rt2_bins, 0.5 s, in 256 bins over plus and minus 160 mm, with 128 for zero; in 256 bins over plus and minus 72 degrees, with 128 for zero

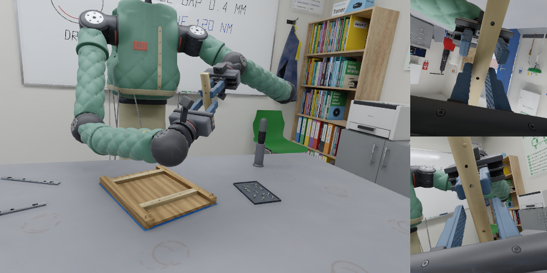R 764 97 285, -64 64 43, 70 71 -1, 39. L 762 99 319, 63 -64 -43, 71 71 -1, 20. Camera 1452 -152 362, -91 33 -23, 33 94 7

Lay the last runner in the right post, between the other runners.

0 128 128 128 128 128 128 255 128 128 128 128 128 128 167
